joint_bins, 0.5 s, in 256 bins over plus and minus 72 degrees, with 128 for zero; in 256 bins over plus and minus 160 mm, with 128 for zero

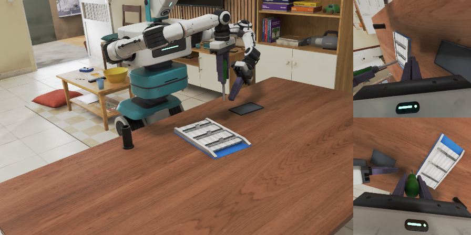R joints 107 0 -87 78 -74 96 -112, 420 70 219, 1 0 -100, 21 -98 0, 35. L joints 72 79 -90 122 122 -39 30, 389 153 94, 17 -77 -61, -11 60 -79, 2. Torso joints 282. Base. Camera 1553 -1097 722, -73 57 -39, 64 77 -7

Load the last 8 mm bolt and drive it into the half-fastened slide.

128 128 128 128 128 128 128 0 125 128 122 122 160 136 153 0 128 128 128 128
